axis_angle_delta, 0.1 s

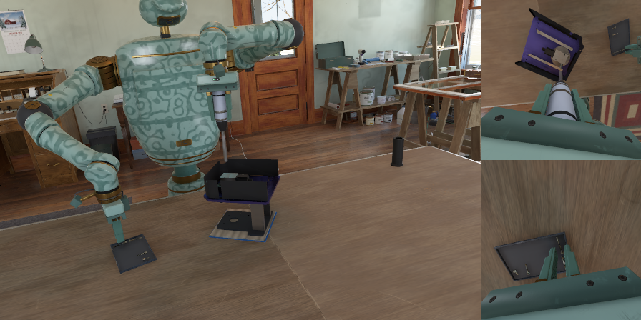R 487 -247 32, -1 0 -100, -97 -25 0, 15. L 454 96 329, 0 -1 -100, -34 -94 1, 36. Base. Camera 1404 -89 537, -91 22 -34, 27 96 -9

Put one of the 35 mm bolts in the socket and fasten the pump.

right position: 0.0 0.1 -0.2
left position: 0.0 0.0 0.1; gripper: 2.6
base: 0.0 0.0 0.0
